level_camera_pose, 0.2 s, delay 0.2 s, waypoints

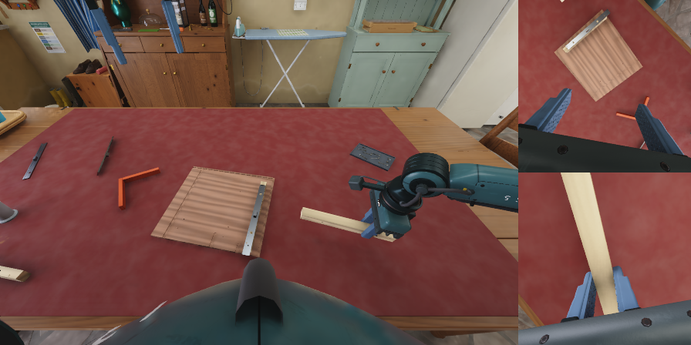R 271 455 258, -8 99 7, 24 -5 97, 24. L -192 97 404, 11 99 -9, -88 6 -46, 87. Base. Head 0 45. Camera 526, 0 71 71, 100 0 0
R568614315492599507524495597024 L452524351511599491412506454087 B500500500 E500500

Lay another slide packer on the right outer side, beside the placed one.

R558603324475595520488476596000 L467536349523596482441499419042 E501500
